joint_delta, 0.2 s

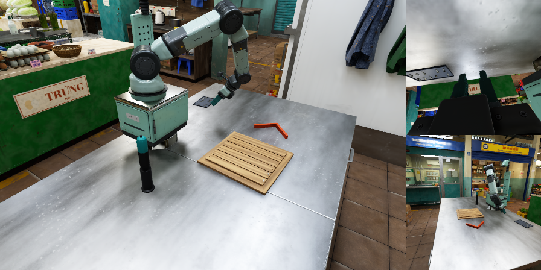R joints -43 59 22 101 12 50 39, 110 358 94, -61 -12 -78, 18 -98 1, 25. Camera 711 -725 649, -45 72 -53, 84 54 2

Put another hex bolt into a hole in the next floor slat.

R471544527452527524517500
